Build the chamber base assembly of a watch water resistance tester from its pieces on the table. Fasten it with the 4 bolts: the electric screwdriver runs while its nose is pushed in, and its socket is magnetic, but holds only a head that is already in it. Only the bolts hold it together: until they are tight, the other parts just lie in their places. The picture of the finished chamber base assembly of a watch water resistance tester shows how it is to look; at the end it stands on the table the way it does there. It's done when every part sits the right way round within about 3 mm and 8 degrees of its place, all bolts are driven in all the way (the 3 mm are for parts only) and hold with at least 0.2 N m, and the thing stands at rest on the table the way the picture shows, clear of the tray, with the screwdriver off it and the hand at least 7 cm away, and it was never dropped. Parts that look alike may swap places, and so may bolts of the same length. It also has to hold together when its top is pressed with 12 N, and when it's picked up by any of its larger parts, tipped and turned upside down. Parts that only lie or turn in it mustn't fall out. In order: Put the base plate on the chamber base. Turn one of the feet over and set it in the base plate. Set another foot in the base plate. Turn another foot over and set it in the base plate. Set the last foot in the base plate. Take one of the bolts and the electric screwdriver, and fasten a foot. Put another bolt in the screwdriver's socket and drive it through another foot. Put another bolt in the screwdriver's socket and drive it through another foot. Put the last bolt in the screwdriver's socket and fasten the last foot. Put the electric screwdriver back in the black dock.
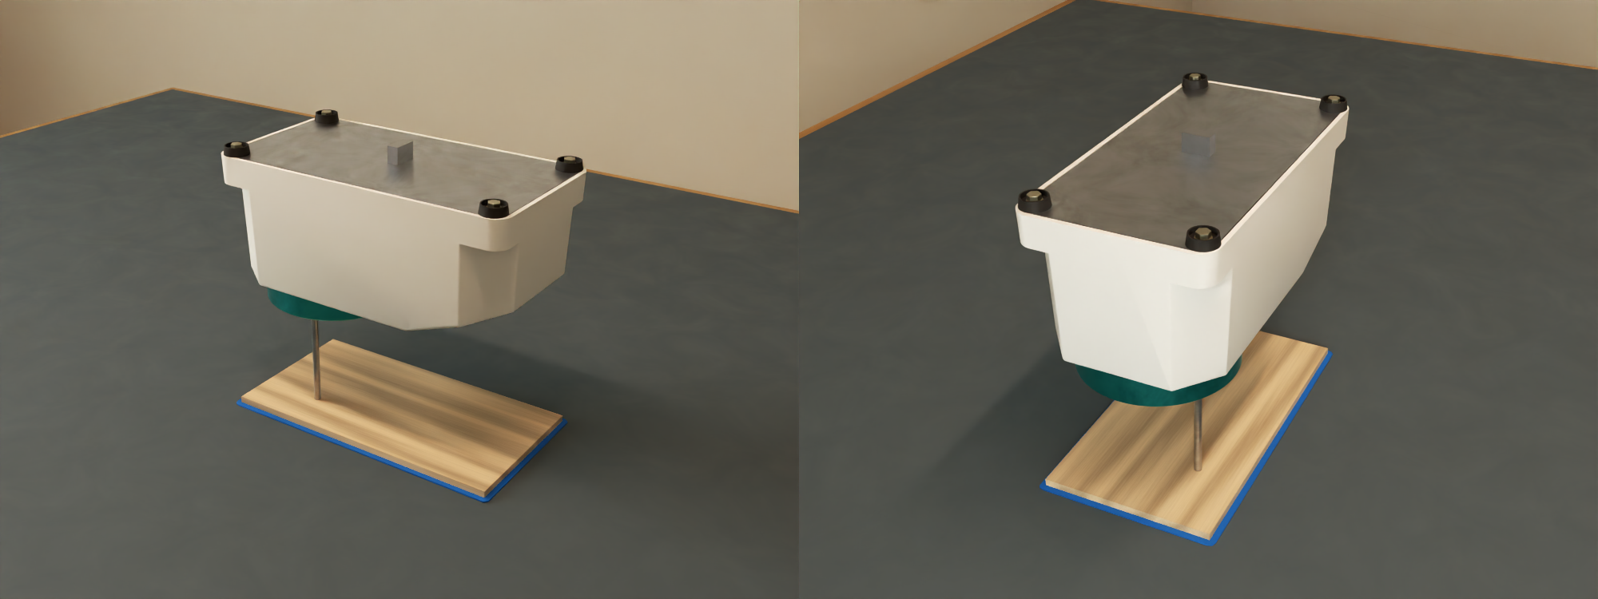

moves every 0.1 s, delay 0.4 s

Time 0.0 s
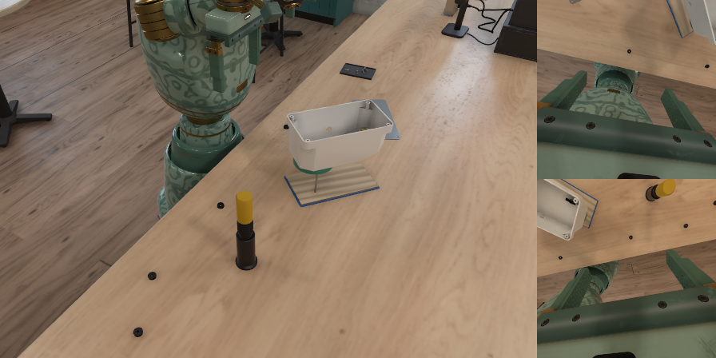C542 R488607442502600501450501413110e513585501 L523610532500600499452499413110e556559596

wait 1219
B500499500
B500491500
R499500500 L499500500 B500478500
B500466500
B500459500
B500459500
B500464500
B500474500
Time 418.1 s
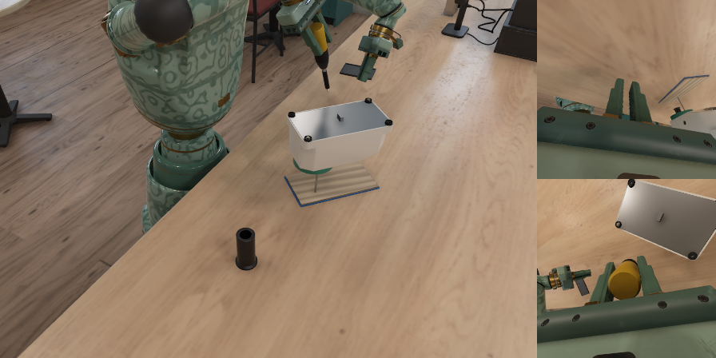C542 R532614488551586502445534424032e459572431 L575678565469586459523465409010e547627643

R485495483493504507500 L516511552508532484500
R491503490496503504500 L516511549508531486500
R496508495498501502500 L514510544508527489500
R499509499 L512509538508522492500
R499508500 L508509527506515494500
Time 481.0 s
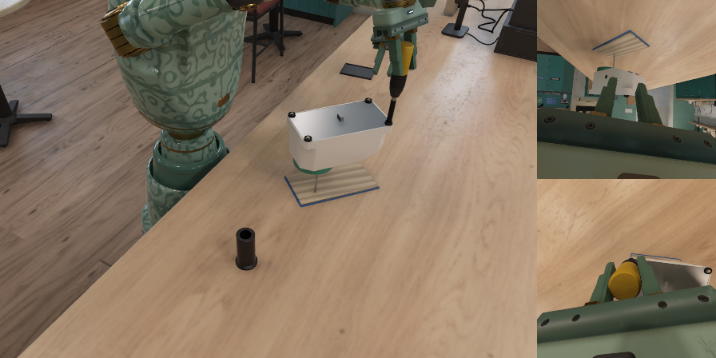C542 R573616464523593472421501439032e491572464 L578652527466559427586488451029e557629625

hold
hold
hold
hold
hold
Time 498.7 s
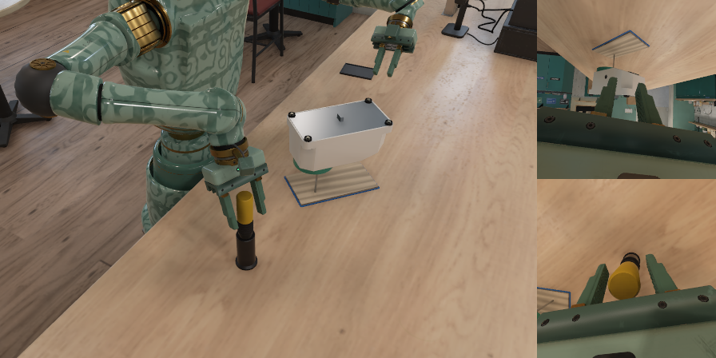C542 R493663403523593472421501439056e410600417 L578652527466559427586488451029e557630625

R490471513
R489470512
R491473510
R493480509
R495487507
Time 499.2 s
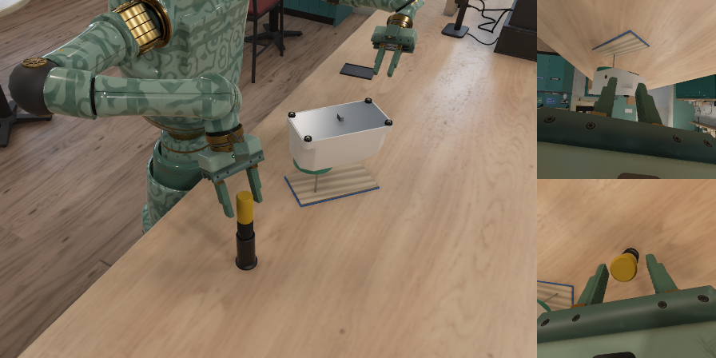C542 R491657405523593472421502439056e406599417 L578652527466559427586488451029e557630625

R497493504
R499497502
hold
R500499500
hold
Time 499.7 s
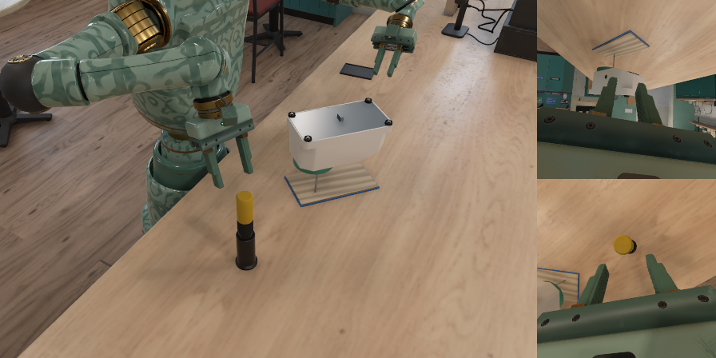C542 R486643411523593472421502439056e403599419 L578652527466559427586488451029e557630625

hold
hold
hold
hold
hold
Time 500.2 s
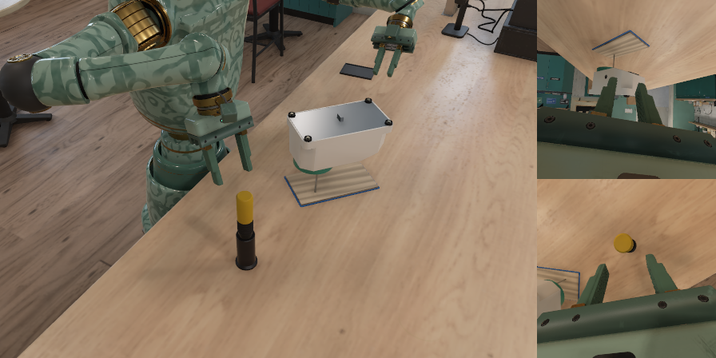C542 R486643412523593472421501439056e403599419 L578652527466559427586488451029e557630625

hold
hold
hold
hold
hold
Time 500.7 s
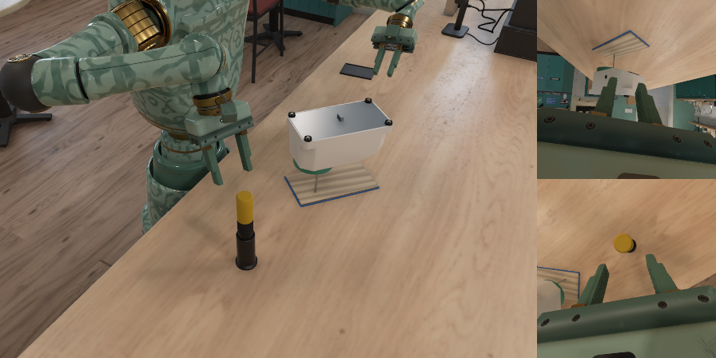C542 R486643412523593472421501439056e403599419 L578652527466559427586488451029e557630625

done
